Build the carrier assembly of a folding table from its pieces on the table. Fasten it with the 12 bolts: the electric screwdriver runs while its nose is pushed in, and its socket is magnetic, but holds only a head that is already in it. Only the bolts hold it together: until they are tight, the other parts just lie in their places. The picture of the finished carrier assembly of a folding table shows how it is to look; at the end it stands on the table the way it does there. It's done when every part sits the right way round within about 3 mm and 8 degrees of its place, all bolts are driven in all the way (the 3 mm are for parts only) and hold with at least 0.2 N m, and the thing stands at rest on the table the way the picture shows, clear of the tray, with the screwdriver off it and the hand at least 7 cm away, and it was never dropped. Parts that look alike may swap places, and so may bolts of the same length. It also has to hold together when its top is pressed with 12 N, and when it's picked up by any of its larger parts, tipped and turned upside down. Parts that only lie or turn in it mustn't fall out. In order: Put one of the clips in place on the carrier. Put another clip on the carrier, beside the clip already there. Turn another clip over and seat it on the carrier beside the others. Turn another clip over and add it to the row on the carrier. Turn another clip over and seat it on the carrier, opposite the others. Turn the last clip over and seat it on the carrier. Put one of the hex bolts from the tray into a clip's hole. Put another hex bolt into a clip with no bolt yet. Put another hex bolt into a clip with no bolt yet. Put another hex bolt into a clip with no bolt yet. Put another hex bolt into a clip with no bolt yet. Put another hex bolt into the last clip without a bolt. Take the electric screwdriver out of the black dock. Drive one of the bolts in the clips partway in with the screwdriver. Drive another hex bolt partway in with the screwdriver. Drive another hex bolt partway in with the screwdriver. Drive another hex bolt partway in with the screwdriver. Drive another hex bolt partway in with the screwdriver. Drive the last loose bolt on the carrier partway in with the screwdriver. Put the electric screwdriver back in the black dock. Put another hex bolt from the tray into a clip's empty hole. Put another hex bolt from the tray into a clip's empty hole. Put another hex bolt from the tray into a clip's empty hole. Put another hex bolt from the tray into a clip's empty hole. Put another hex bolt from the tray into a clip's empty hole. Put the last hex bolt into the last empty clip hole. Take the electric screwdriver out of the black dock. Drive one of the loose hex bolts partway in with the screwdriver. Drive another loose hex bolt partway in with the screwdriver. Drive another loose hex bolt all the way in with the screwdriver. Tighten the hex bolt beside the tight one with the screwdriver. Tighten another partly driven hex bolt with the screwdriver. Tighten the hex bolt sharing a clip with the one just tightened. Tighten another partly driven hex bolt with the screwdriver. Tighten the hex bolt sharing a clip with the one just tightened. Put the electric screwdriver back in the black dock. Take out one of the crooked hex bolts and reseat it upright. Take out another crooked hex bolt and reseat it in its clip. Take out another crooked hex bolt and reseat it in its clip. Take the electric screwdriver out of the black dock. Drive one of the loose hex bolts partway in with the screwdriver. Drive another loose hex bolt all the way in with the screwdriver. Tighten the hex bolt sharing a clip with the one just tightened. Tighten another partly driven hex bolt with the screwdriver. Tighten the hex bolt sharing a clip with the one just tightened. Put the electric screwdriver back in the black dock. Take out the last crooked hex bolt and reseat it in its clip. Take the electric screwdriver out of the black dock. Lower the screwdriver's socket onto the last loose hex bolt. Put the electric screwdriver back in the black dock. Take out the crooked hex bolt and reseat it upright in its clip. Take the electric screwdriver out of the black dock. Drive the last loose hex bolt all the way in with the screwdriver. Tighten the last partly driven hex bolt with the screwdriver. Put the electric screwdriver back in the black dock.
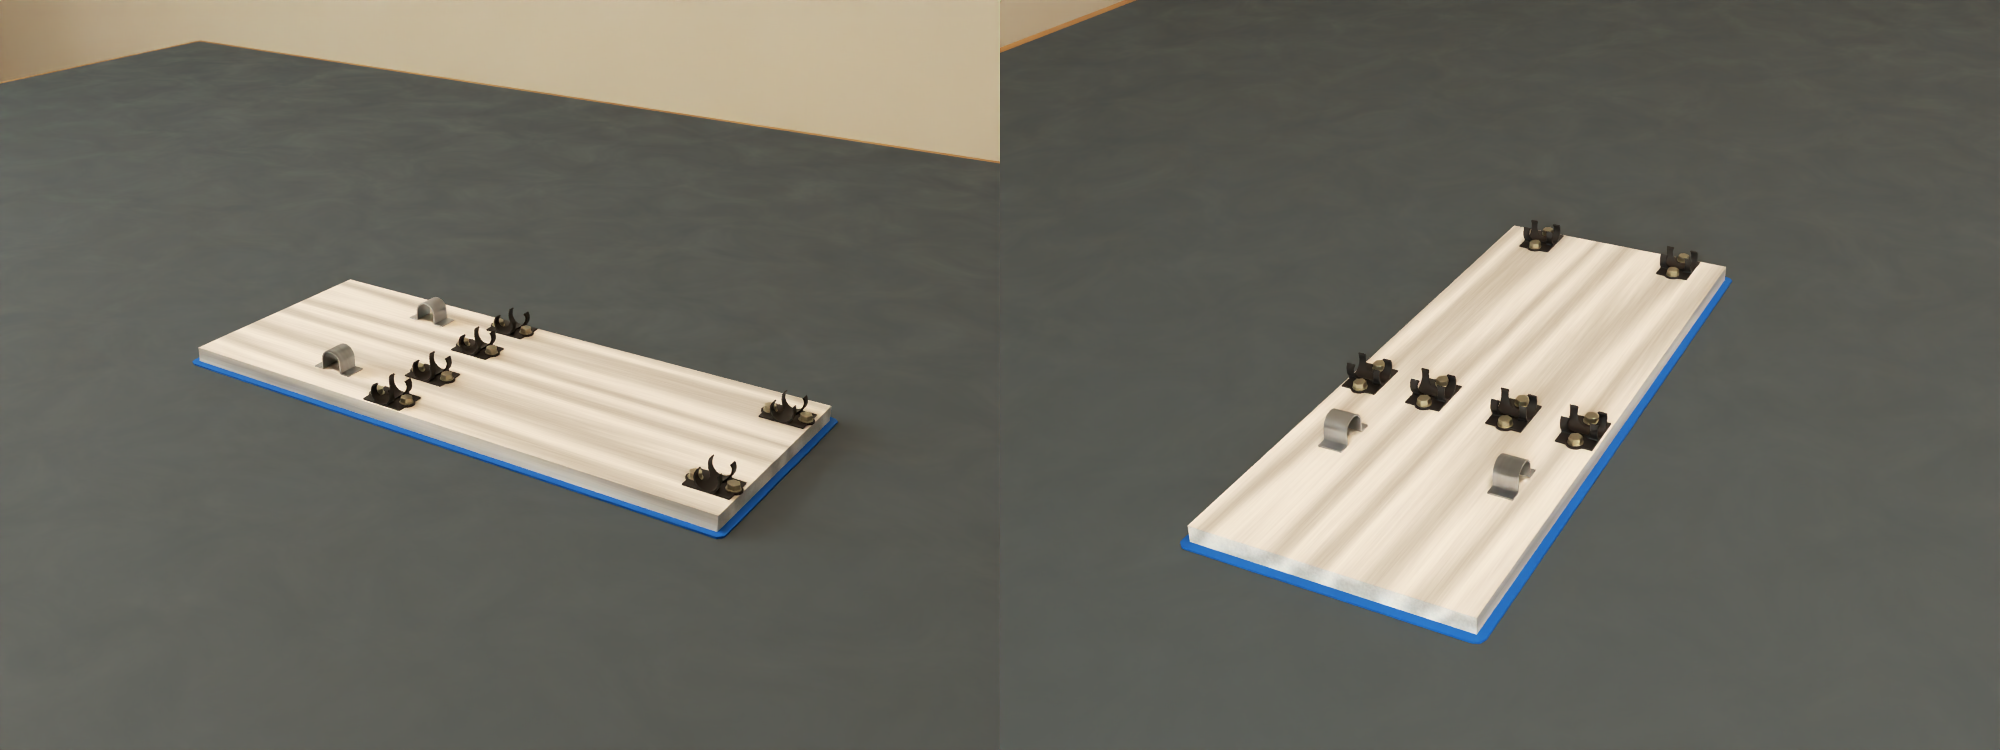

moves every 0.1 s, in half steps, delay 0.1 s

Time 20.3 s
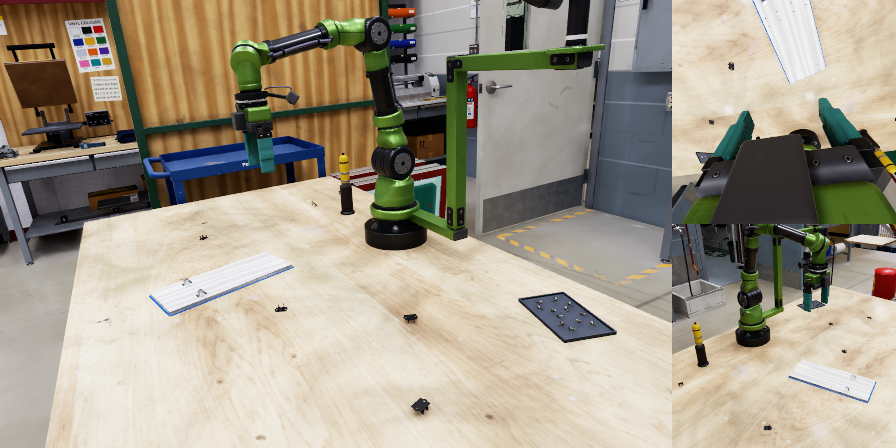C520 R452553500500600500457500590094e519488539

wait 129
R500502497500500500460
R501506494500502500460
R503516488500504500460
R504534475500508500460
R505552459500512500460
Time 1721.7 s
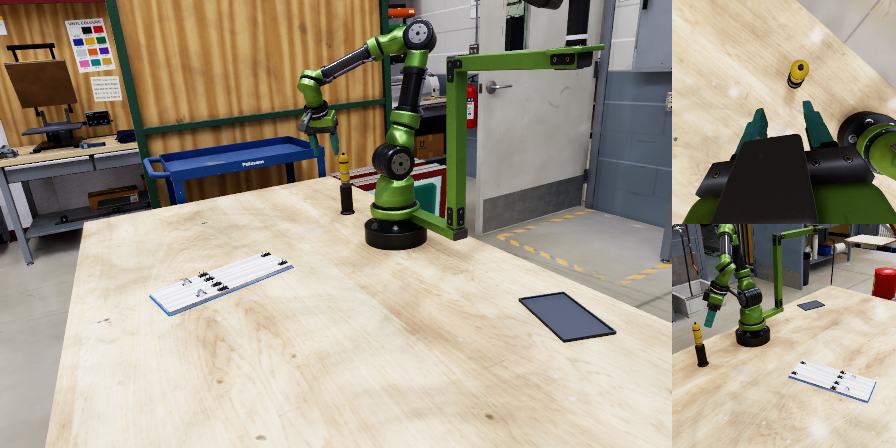C520 R482568595512593536595499470052e544489556

R427532440491514504500
R428534438491514504500
R429532436492512506500
R432530433492512506500
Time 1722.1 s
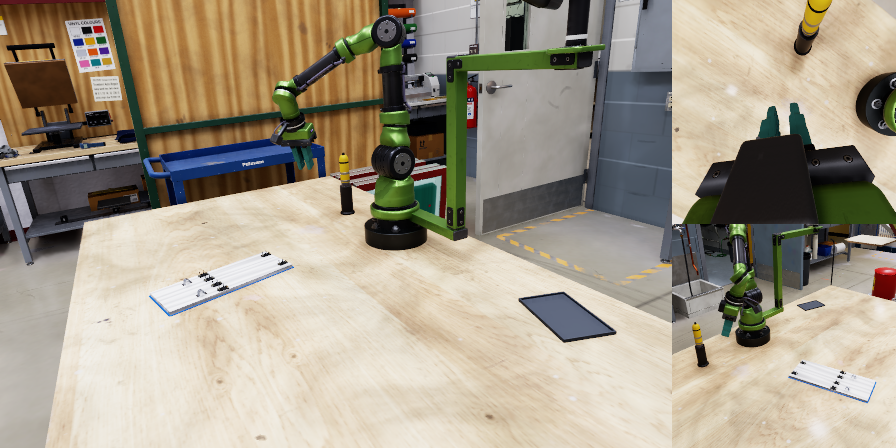C520 R466575582514595529592499460018e525487547

R437532430491514504500
R440532427491514504500
R444532422492512506500
R447532420492512506500
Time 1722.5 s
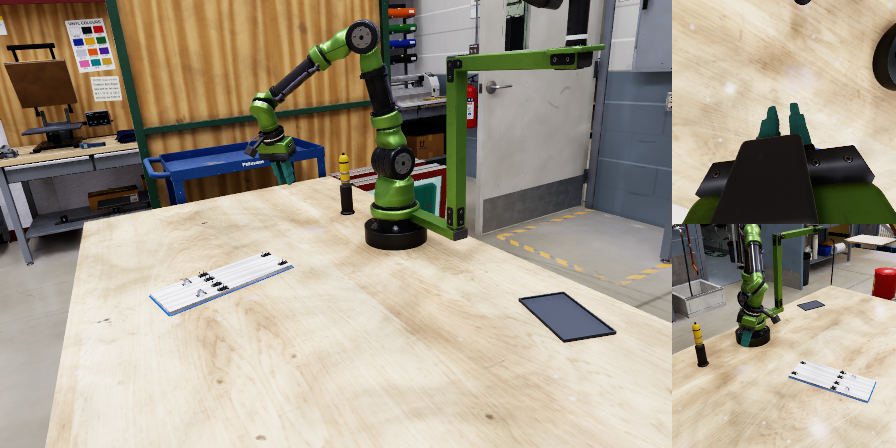C520 R453581567514597522587499452018e511490538

R452532416492514506500
R455530414491514509500
R460530410491512509500
R462530407492512506500
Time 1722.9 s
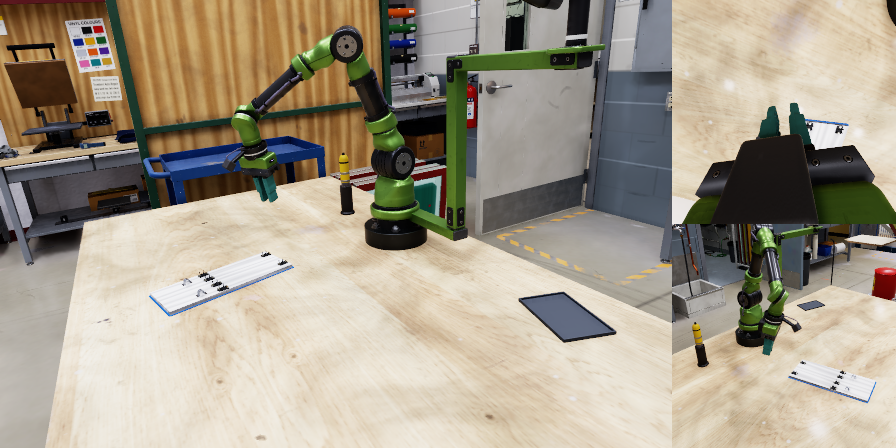C520 R443588549511598515582500443018e503493531

R467532403492514506500
R470532401492514506500
R472530397493512507500
R474530396493512507500
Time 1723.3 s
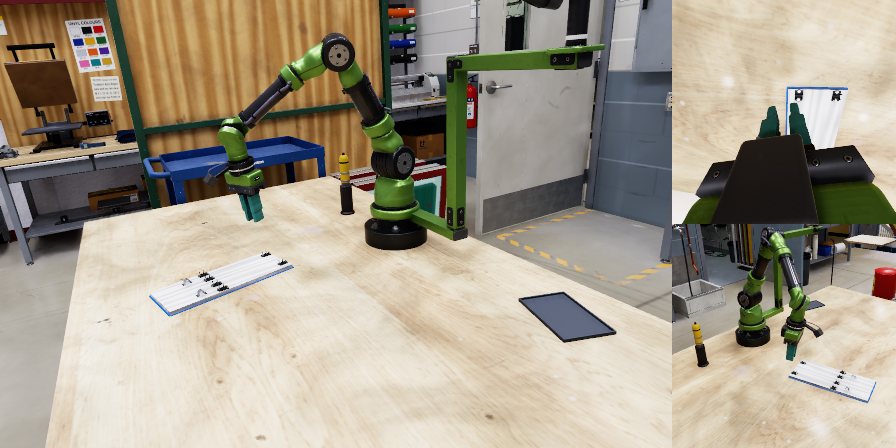C520 R436595528508599509576500435018e497498522

R479530392493514507500
R480532391493514507500
R481532388493512507500
R483530394493512507500
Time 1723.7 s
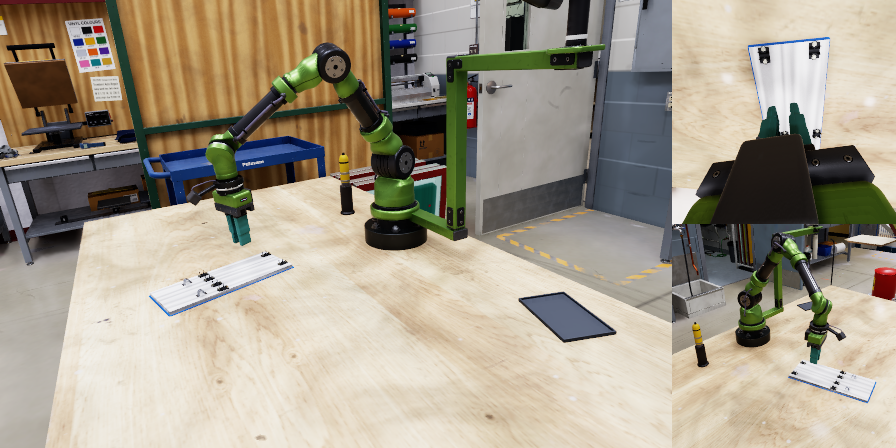C520 R431602504504600504569500428018e494504512

R487524411494510505500
R491520433495508504500
R493520460498506504500
R497522482
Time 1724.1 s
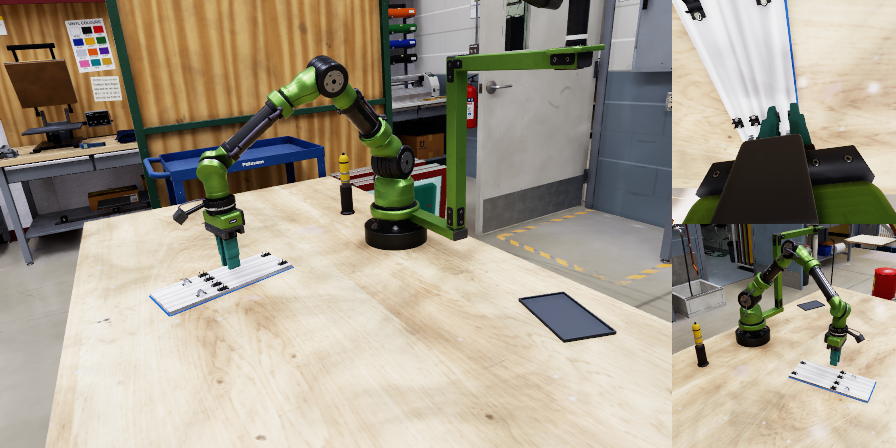C520 R429607487501600501564500423018e492509505

R499518496
R500512500
R498506501
hold
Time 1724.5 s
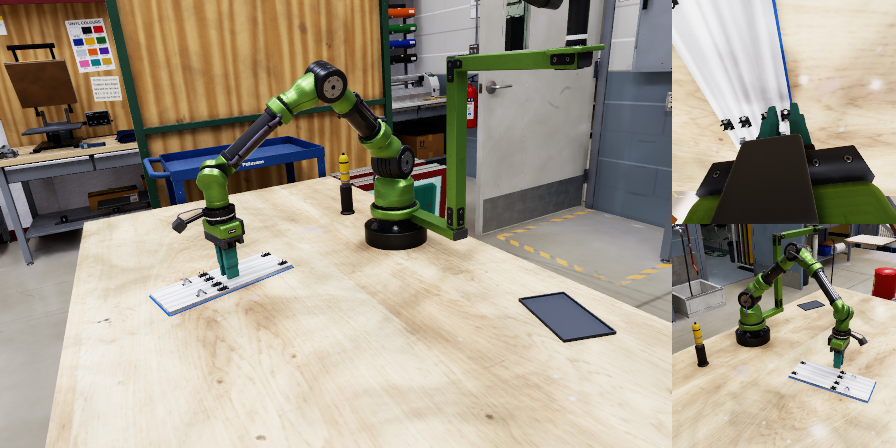C520 R429611486500600500564500423018e491511504

R500500500
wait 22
R499500498
R494502495
R483504487
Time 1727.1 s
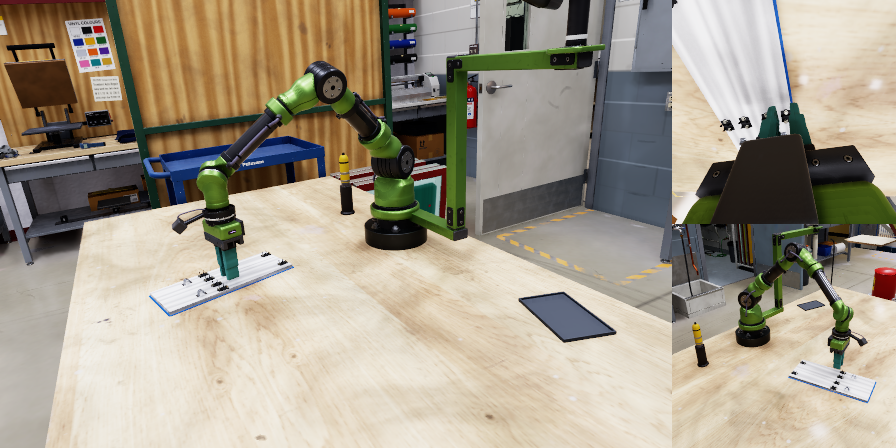C520 R428611485500600500564500423018e491511504

R473506480
R468506476
R470506475
R476506480
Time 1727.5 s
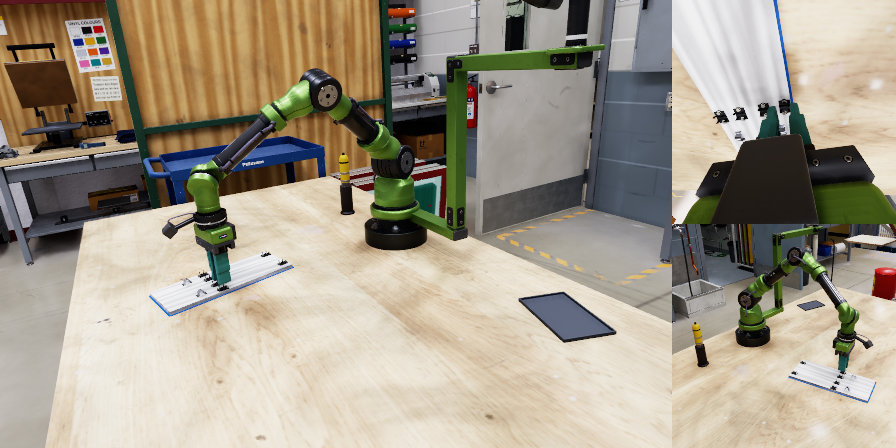C520 R423612481500600500564500423018e487517501

R486506488
R494508495
R499510498
R500508500
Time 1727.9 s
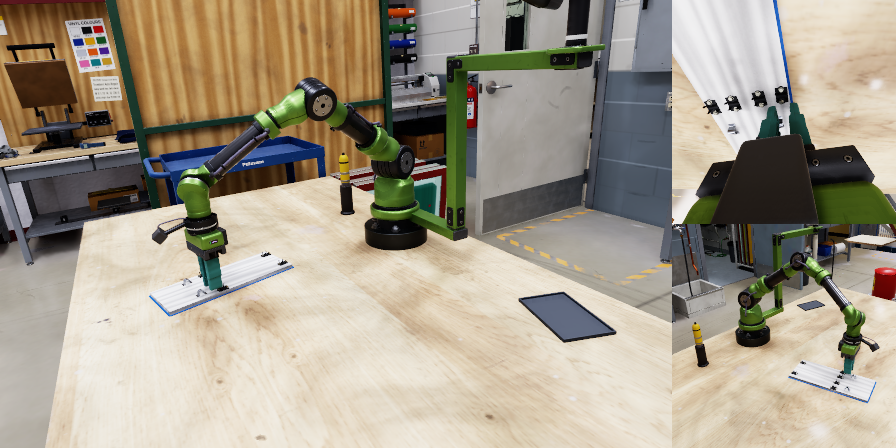C520 R420613479500600500564500423018e485519500

R500506500
hold
hold
hold
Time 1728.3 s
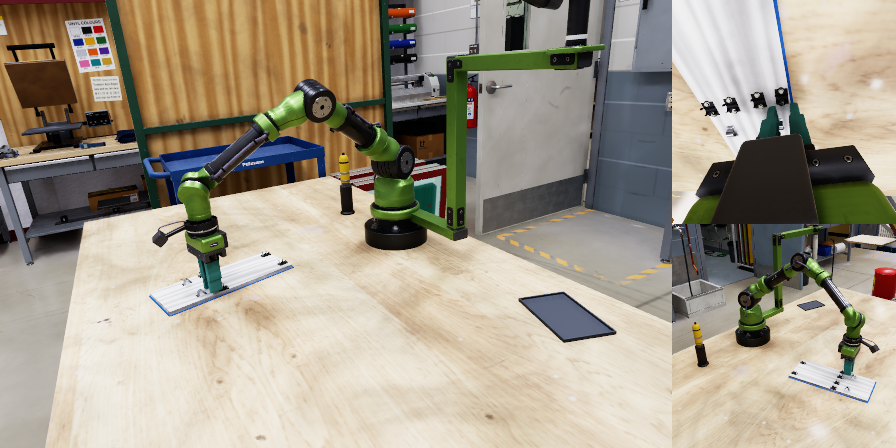C520 R420614479500600500564500423018e485519500

hold
Re509506486
hold
hold
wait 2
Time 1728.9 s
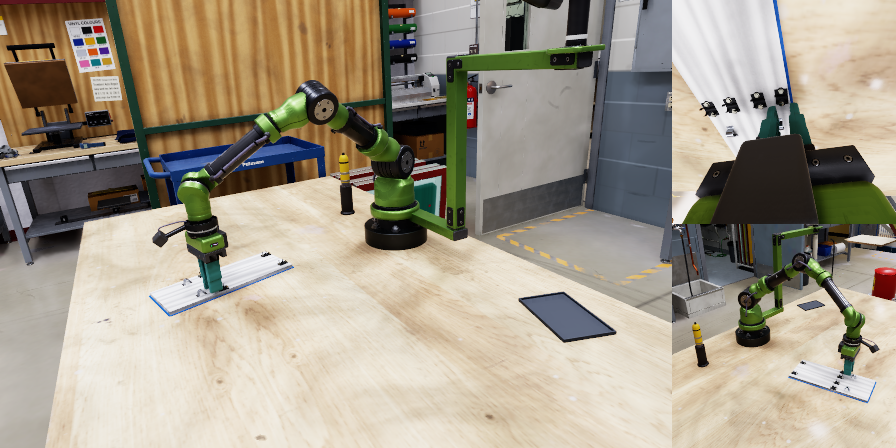C520 R420614479500600500564500423018e486520498

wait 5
R500500500500498500500
R500502500
R500504500
R500508500
R500508500
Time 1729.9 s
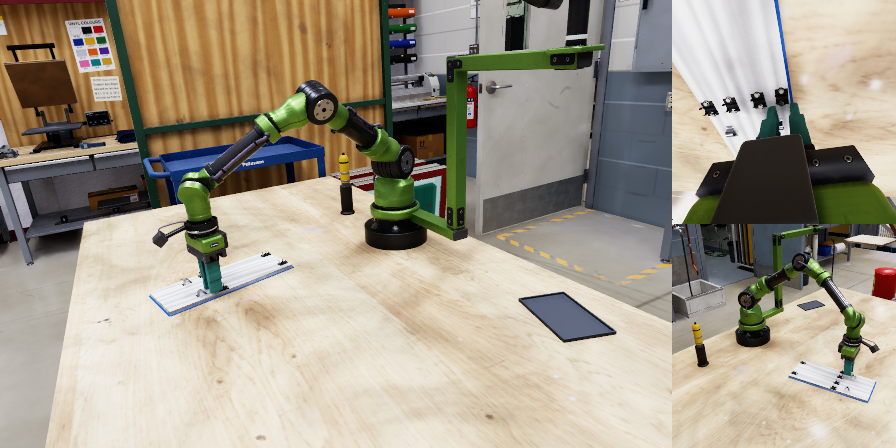C520 R420615479500600500564500423018e486520498

R501506502
hold
hold
hold
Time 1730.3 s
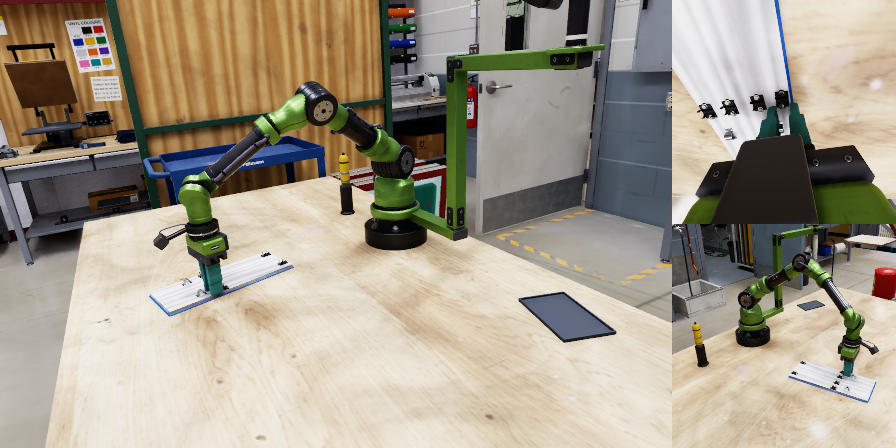C520 R420616479500600500564500423018e485521498

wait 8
R500500500500500500497
R500500500500500500509
hold
hold
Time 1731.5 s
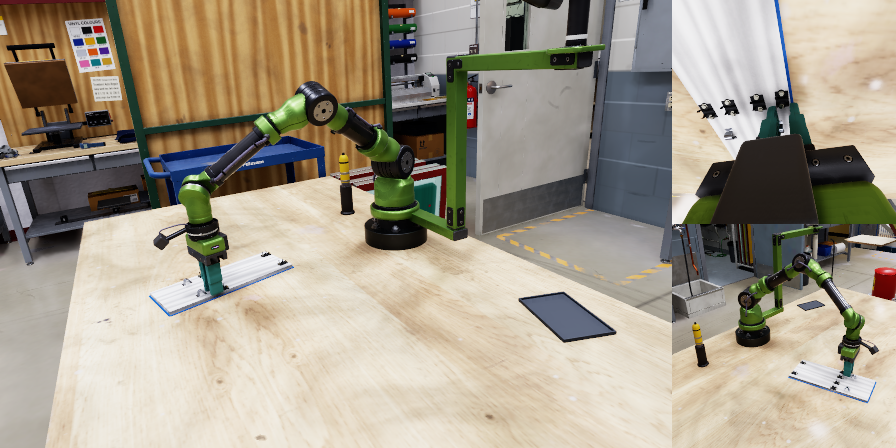C520 R420616479500600500564500423017e486521498

R498500501500500500497
hold
hold
R500500500500500500497
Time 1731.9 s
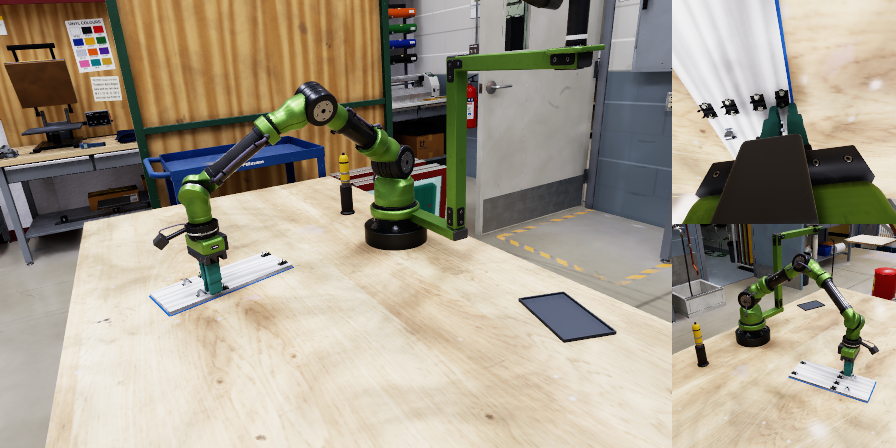C520 R420616479500600500564500423014e485521498

hold
R500500500500500500497
hold
hold
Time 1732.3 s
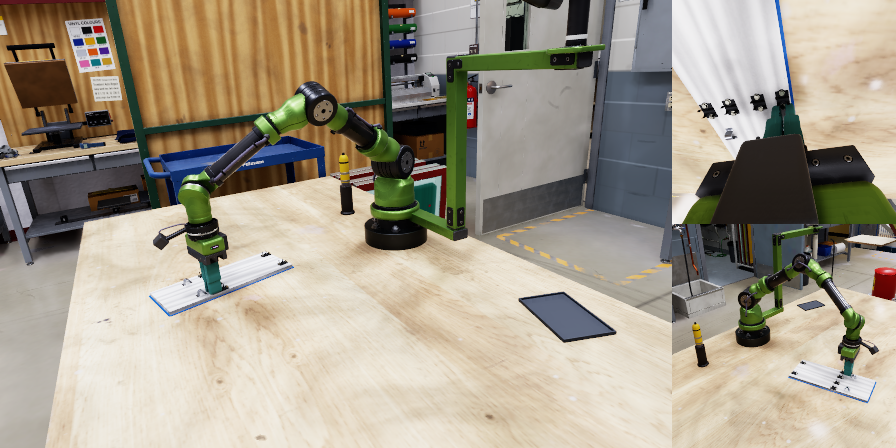C520 R420616479500600500564500423007e485521498

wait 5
R502500499500500500497
hold
hold
R500500500500500500504
hold
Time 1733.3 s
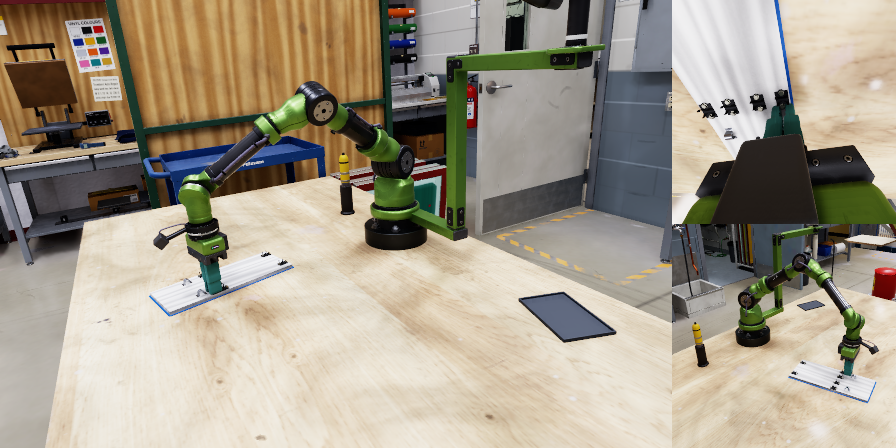C520 R420616479500600500564500423006e486521498

hold
hold
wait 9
R500498500502500499500
R500496500503500498500
